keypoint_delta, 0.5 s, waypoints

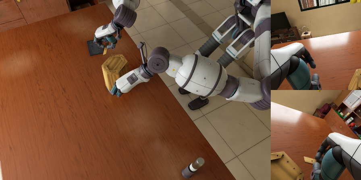R -158 784 804, 1 100 6, -96 -1 29, 2, tips 25 42 133, 27 73 135, 9 56 78. L -58 762 511, -22 94 27, 76 -1 65, 9, tips 24 -37 133, 26 -80 135, 9 -54 92. Base. Camera 1008, 0 83 55, 100 -1 0

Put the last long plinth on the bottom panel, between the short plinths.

R523505483460494437472493442t501505498i501495498m500499501 L500501500497501498504501503t500500500i500500500m500500500 B500500500
